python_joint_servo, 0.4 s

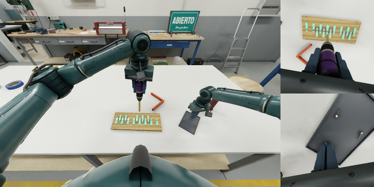R joints 78 53 -106 79 88 -64 18, 495 -356 15, 0 0 -100, -18 98 0, 2. L joints 85 12 -70 87 83 -108 63, 462 5 267, 2 0 -100, 17 99 0, 32. Torso joints 387. Base. Head 0 42. Camera 113 0 562, 74 0 -67, 0 -100 0
right.servo_j([1.368, 0.918, -1.849, 1.375, 1.531, -1.117, 0.308])
right.gripper.move(0.002)
left.servo_j([1.485, 0.201, -1.226, 1.510, 1.450, -1.890, 1.104])
left.gripper.move(0.032)
torso.move(0.387)
base.move(0.000, 0.000, 0.000)
head.move(0.003, 0.733)

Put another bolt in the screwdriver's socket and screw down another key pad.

right.servo_j([1.392, 0.941, -1.847, 1.412, 1.541, -1.124, 0.341])
right.gripper.move(0.000)
left.servo_j([1.510, 0.219, -1.272, 1.522, 1.485, -1.842, 1.113])
left.gripper.move(0.000)
torso.move(0.392)
